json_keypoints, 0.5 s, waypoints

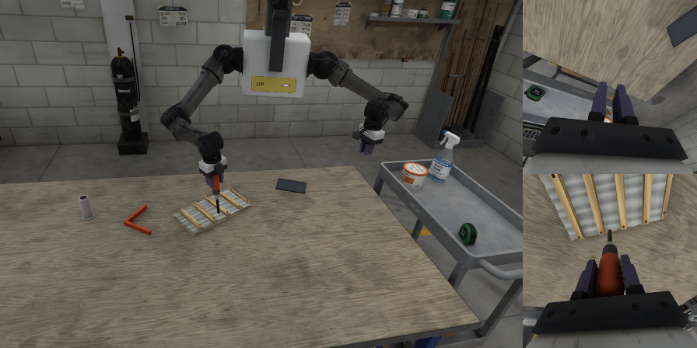R 541 -237 217, -6 7 -100, -66 74 10, 35. L 447 370 334, 0 0 -100, -88 -47 0, 14. Base. Camera 1647 -128 969, -84 5 -54, 2 100 6
{"right": {"points": [548.3, -245.7, 336.2, 558.8, -257.0, 214.1, 522.6, -216.5, 219.4]}, "left": {"points": [447.7, 370.5, 454.0, 432.3, 362.2, 334.1, 462.5, 378.1, 334.0]}, "base": [0.0, 0.0, 0.000]}

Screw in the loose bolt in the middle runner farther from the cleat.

{"right": {"points": [539.8, -236.1, 337.4, 546.8, -242.8, 217.4, 533.5, -227.9, 217.4]}, "left": {"points": [447.7, 370.7, 453.7, 432.4, 362.5, 333.8, 462.5, 378.4, 333.7]}, "base": [-0.1, 0.0, 0.000]}
